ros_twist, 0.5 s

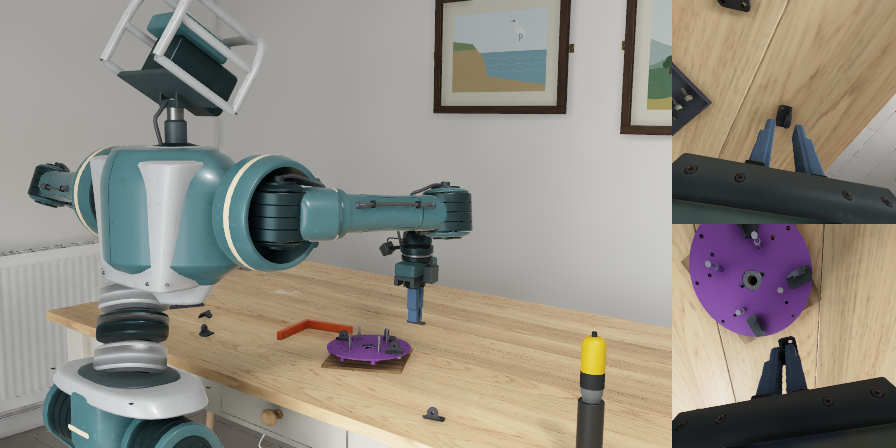R 547 -114 105, 1 2 -100, 98 19 1, 6. L 351 614 56, 0 0 -100, -96 -28 0, 24. Base. Camera -771 -1121 543, 72 68 -14, 68 -73 0

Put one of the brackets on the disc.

right_twist: {linear: {x: 0.008, y: 0.070, z: -0.033}, angular: {x: -0.01, y: 0.00, z: 0.37}}
right_gripper: {position: 0.000}
left_twist: {linear: {x: 0.000, y: 0.000, z: 0.000}, angular: {x: 0.00, y: 0.00, z: 0.00}}
left_gripper: {position: 0.024}
cmd_vel: {linear: {x: 0.000, y: 0.000}, angular: {z: 0.000}}
